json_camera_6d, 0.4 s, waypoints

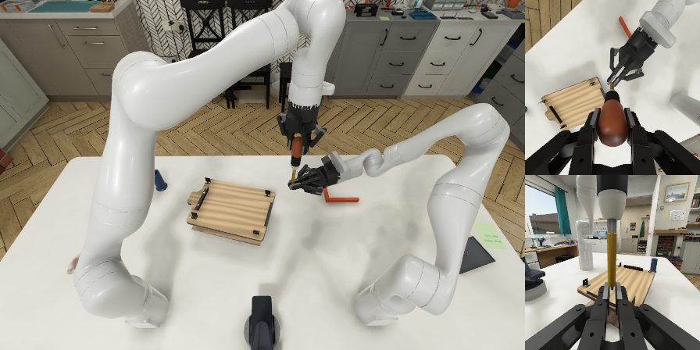R 114 31 810, -95 24 -20, -32 -73 60, 8. L 99 -85 662, 1 65 76, 83 42 -37, 34. Camera 1581, 0 -63 -77
{"right": {"position": [0.114, 0.031, 0.810], "rotation": [0.002, -0.633, -0.774, -0.316, -0.735, 0.600], "gripper": 0.008}, "left": {"position": [0.099, -0.085, 0.662], "rotation": [0.564, -0.632, 0.531, 0.825, 0.425, -0.372], "gripper": 0.034}}

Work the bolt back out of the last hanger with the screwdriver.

{"right": {"position": [0.114, 0.031, 0.810], "rotation": [0.000, -0.634, -0.773, -0.316, -0.734, 0.601], "gripper": 0.000}, "left": {"position": [0.099, -0.085, 0.661], "rotation": [0.564, -0.633, 0.531, 0.826, 0.424, -0.372], "gripper": 0.000}}
